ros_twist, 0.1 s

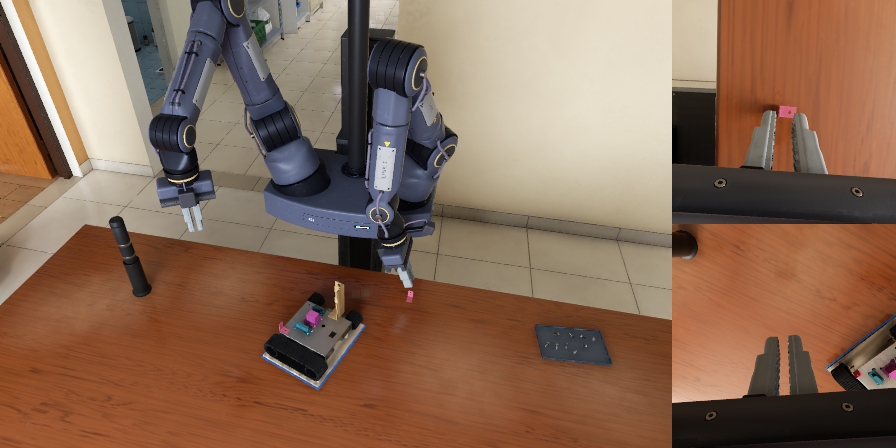R 413 -271 253, 0 0 -100, -52 86 0, 7. L 283 199 63, 2 34 -94, 100 -4 1, 14. Base. Camera 1143 244 915, -76 -20 -62, -24 97 -1

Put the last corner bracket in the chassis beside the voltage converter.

right_twist: {linear: {x: 0.000, y: 0.000, z: 0.000}, angular: {x: 0.00, y: 0.00, z: 0.00}}
right_gripper: {position: 0.009}
left_twist: {linear: {x: -0.007, y: 0.013, z: -0.046}, angular: {x: 0.02, y: 0.01, z: -0.06}}
left_gripper: {position: 0.014}
cmd_vel: {linear: {x: 0.000, y: 0.000}, angular: {z: 0.00}}
